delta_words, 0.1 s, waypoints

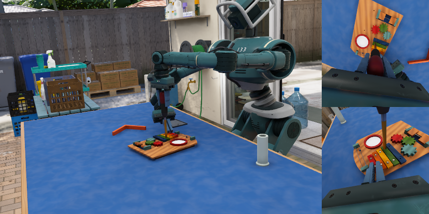R 9 478 1513, 25 57 -78, -95 -1 -31, 6. L -9 327 1439, 1 100 -1, -68 1 73, 34. Base. Camera 520, -2 23 97, 100 7 0

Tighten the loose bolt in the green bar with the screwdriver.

R right 1 down 5 away 1 tipaway 1 open 2 L right 1 down 1 near 1 tipaway 1 close 34 B500499500
